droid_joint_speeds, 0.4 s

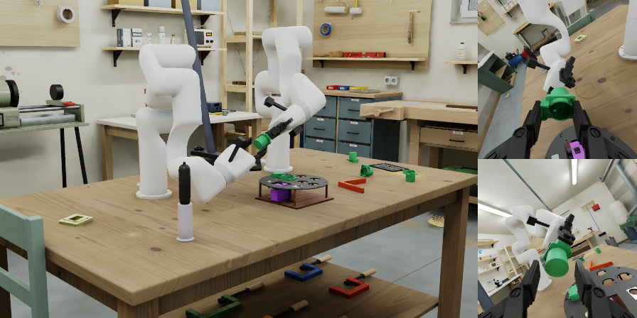R joints -15 34 -1 136 78 118 -140, 399 -173 192, 0 91 42, 86 21 -46, 52. L joints 94 4 -56 133 100 50 -159, 402 -99 228, -1 -91 -40, -87 21 -45, 46. Camera 1681 -1496 498, -70 69 -18, 70 72 0

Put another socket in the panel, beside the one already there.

[-0.19, -0.01, -0.25, 0.10, -0.22, -0.01, 0.19, 0.00, 0.02, -0.34, 0.05, 0.08, -0.50, -0.27, 0.18, 0.59]
